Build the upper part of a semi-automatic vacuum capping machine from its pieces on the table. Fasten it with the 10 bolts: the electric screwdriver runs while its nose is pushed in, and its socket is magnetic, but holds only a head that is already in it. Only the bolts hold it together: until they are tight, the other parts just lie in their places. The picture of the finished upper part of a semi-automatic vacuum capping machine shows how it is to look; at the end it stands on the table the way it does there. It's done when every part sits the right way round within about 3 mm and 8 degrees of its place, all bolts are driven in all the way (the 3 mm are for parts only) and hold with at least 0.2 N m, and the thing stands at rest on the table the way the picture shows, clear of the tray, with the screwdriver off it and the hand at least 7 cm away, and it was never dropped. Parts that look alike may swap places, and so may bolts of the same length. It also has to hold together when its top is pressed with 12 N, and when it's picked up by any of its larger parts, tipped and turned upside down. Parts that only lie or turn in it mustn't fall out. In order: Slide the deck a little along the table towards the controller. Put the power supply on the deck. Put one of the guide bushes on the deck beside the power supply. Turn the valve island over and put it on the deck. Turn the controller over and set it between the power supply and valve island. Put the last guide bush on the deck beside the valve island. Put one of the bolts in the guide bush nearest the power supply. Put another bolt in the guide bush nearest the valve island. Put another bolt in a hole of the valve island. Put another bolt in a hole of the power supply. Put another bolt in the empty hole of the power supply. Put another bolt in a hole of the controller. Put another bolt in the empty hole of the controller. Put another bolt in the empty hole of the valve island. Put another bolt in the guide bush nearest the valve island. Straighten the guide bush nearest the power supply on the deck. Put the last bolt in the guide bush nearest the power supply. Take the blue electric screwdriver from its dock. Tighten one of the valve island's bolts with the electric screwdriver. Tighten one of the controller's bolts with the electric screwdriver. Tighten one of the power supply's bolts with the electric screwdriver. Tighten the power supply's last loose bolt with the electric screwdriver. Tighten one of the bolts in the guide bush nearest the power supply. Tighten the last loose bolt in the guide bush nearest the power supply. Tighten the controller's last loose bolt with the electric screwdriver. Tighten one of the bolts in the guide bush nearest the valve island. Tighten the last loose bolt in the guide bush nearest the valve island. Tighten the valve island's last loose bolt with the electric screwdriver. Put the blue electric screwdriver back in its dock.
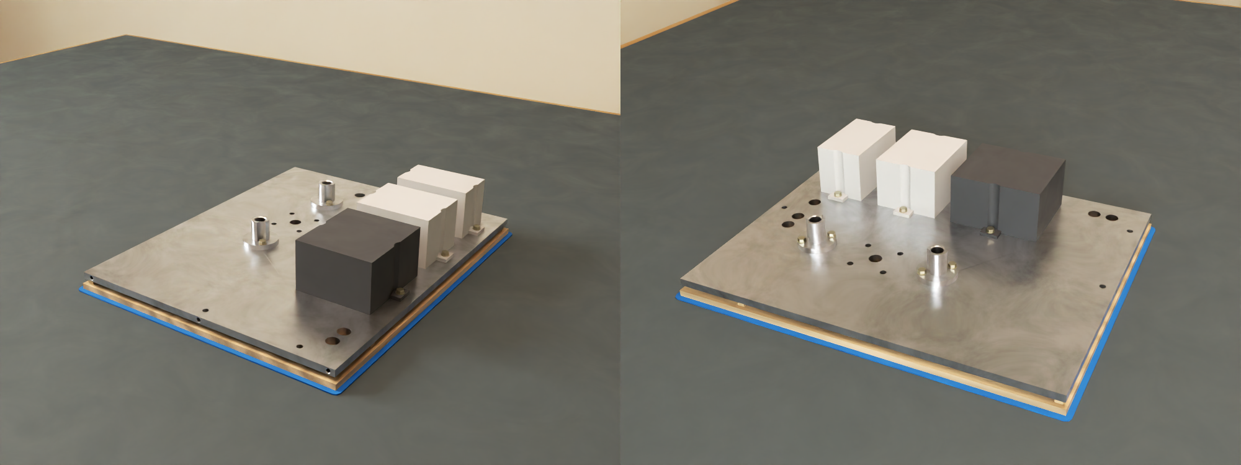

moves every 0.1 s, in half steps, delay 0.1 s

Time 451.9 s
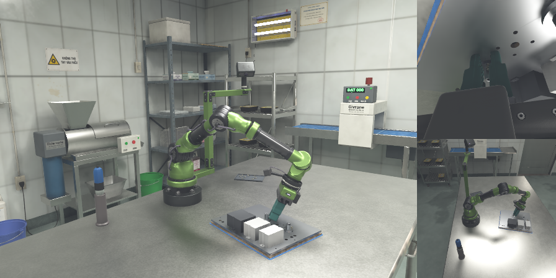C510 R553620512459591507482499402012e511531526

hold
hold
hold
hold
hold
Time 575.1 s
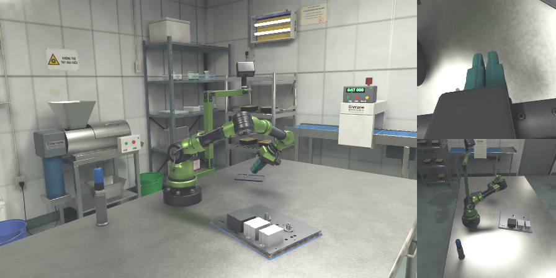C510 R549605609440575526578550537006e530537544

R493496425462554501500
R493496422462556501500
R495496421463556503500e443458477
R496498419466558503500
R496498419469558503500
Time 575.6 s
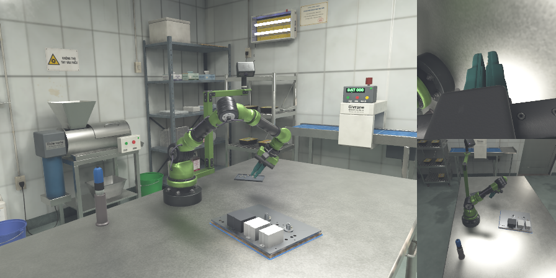C510 R547604588452584526580554475006e514524536

R496498419470560504500
R496498419472560503500
R496498419473560501500
R496498419475562503500
R496498419477562503500
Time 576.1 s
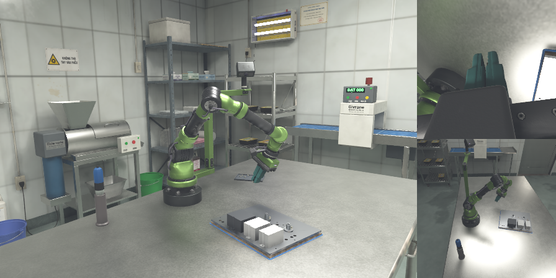C510 R546603567465590526550542424006e500514535

R495498421479562501500
R492500421480564503500
R489502424483564503500e466486500
R486502424484564501500
R485500425486564503500
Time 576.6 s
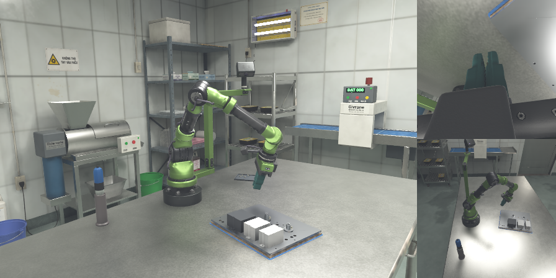C510 R544603545478594527496526404006e490509536

R483500424489566503500
R483500424489566503500
R483500424492566503500
R485502425494566503500
R486502424496566501500e482506484
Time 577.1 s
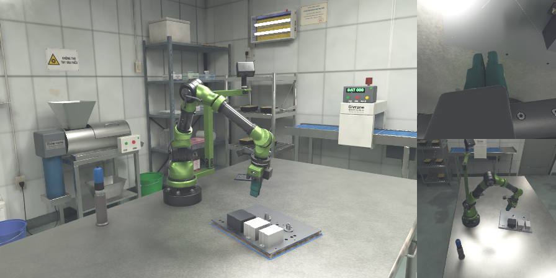C510 R539603525492596526440516421006e484506537

R487502425497566503500
R487502422499566501500
R489502424501566501500
R489504424504568501500
R492504435504556501500
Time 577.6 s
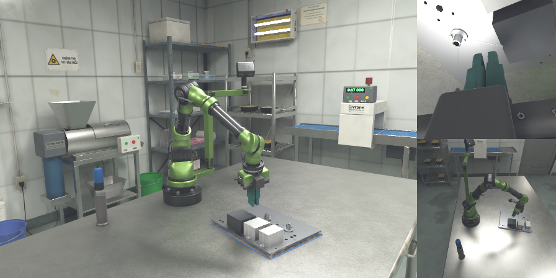C510 R535604505506596526405514471006e480509532

R496502465501530501500
R499502490
hold
hold
hold
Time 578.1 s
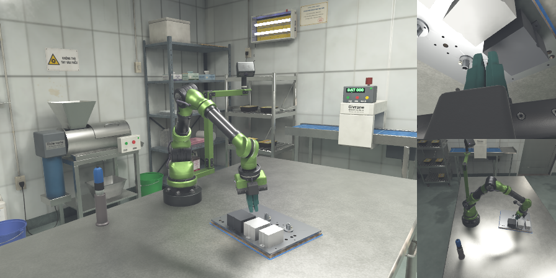C510 R534604496512596525401513497006e480511530

R501500501500500500500
hold
R500500500
R499500487501510499500
R496500459506536500500
R493502434510558501500
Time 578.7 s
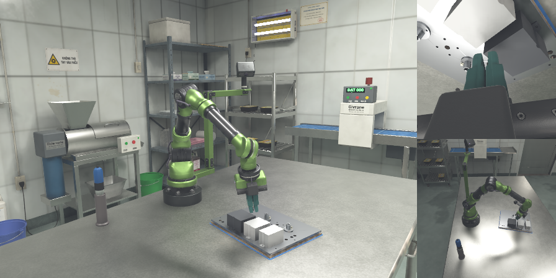C510 R534604494514596525401514503006e480511529

R490502422511566503500
R490504422513566501500e493532465
R490508422514564500500
R492514426516562501500
R493524434516556501500
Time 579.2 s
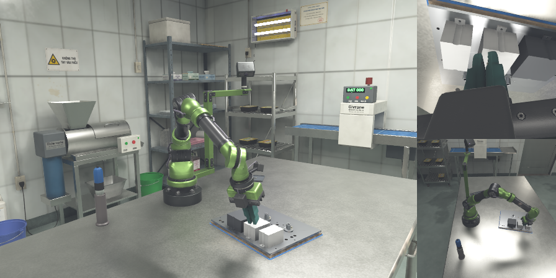C510 R531606474527593525420508559006e479518521

R499536445513546501500
R504544465510532501500
R510542484506520500500
R511534497
R508524503
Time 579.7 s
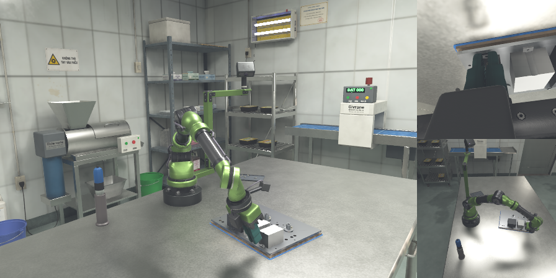C510 R532615464535591524443500582006e481529513

R504514504500500500500
R501508501
hold
hold
hold
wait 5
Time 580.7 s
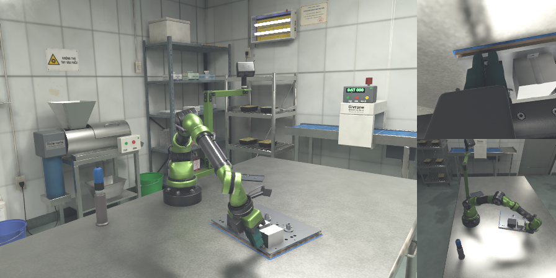C510 R533618464535591524443500582006e481530512

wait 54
R501500501
R503500503
R507502504
R510504507
R508506506
R503504503
R501504501
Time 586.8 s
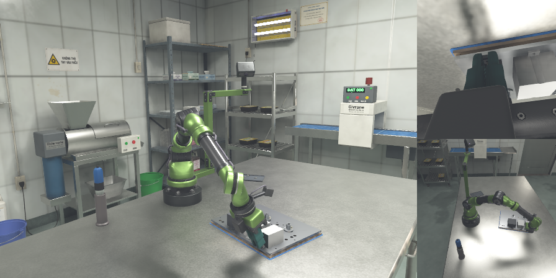C510 R534619465535591524443500582006e482530512

hold
R500502500
R500502500
hold
R499500501
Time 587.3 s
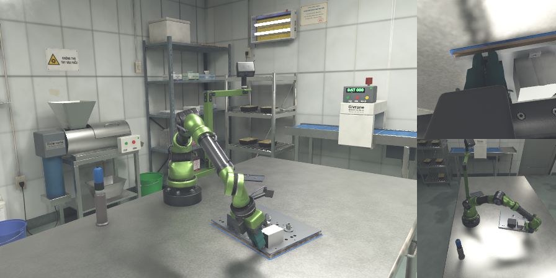C510 R535620466535591524443500582006e482531512

R499500501
R499502499
R500504500
R500506500
hold
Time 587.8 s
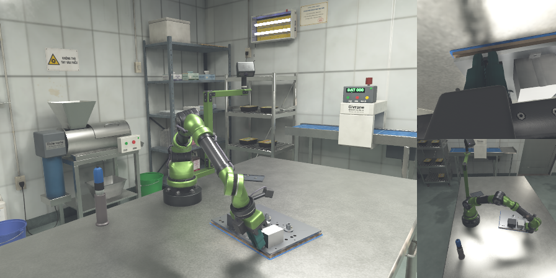C510 R535620465535591524443501582006e482531512

hold
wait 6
R500502500500498500514
R500502500500498500506
hold
hold
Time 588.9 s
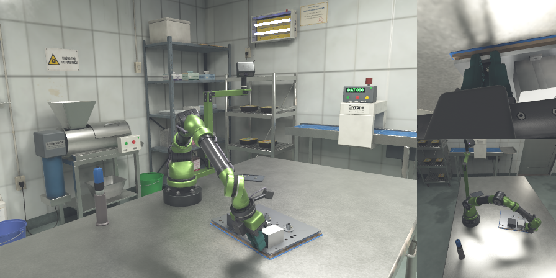C510 R534621465535591524442500582019e482531512

hold
hold
hold
hold
hold
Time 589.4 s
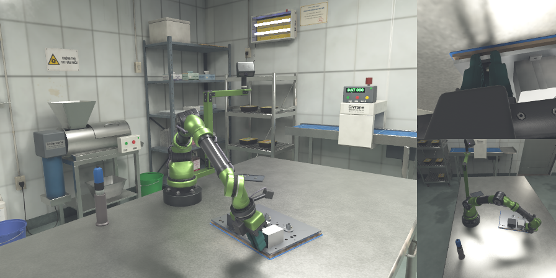C510 R535621465535591524442500582012e482531512

hold
hold
hold
hold
hold
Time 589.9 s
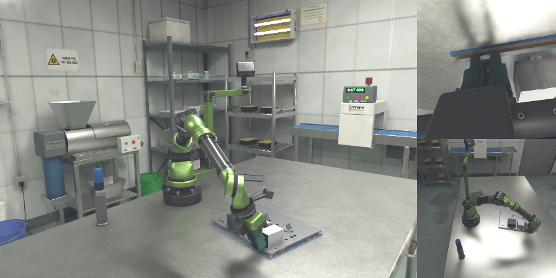C510 R535621465535591524442500582012e482531512

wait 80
R499500499
R494498497499502501500
R492496494
R493488493
R493478496499498499500
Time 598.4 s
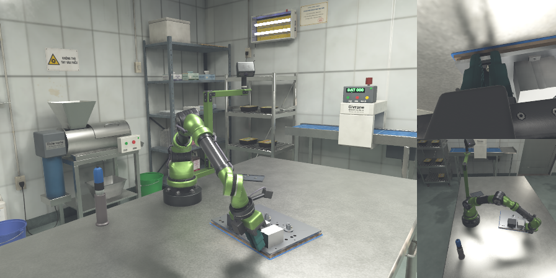C510 R534620465534591523443501582012e482531512

R492462500
R493450510499492499504
R494440525496484496500
R498440547493476493500e476450535
R500448568490466490500
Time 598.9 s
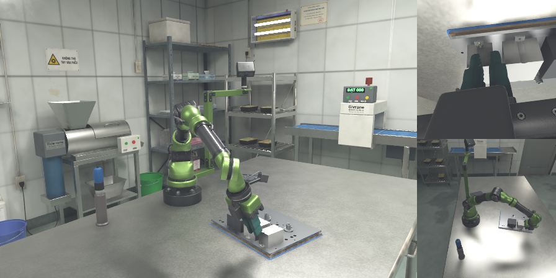C510 R532608468535591523436505577012e480524516

R503462585489458489500
R507476598489454486500
R508486605487450484500
R508492608486450483500
R507494609486450483500
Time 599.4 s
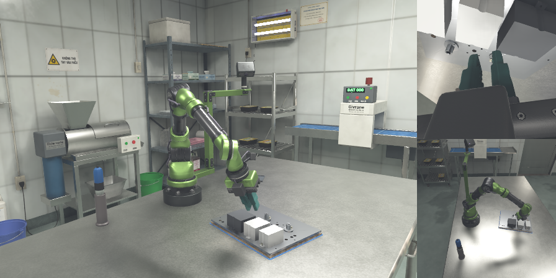C510 R533600493536590527413521544016e473510529

R507494609487448482503
R511492608487448482500
R517494605486450480500
R525496602486450480500
R532498600486450480503
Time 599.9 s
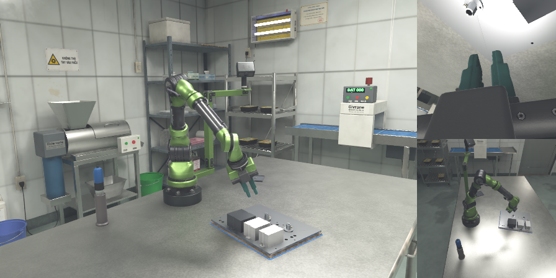C510 R536599518537588531408538502016e470501543

R538498601484450479494
R541498601484450479500
R539496602484450479500
R534496602484452479504
R525498602484454479500
